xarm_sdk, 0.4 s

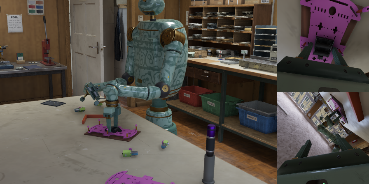R 439 -56 145, 20 97 11, -46 19 -87, 82. L 480 304 33, 0 0 -100, -78 -63 0, 66. Base. Camera 1173 1871 626, -46 -86 -23, -88 47 1
right.set_servo_cartesian([438.8, -56.5, 145.0, -83.1, 29.0, -8.3])
right.set_gripper_position(635)
left.set_servo_cartesian([479.6, 303.9, 33.1, -180.0, 0.3, -50.9])
left.set_gripper_position(509)
base.move(0.0, 0.0, 0.0)

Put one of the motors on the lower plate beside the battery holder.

right.set_servo_cartesian([438.7, -56.6, 144.9, -83.1, 29.0, -8.3])
left.set_servo_cartesian([480.0, 303.8, 76.8, -180.0, 0.3, -50.9])
base.move(0.0, -0.1, 0.0)
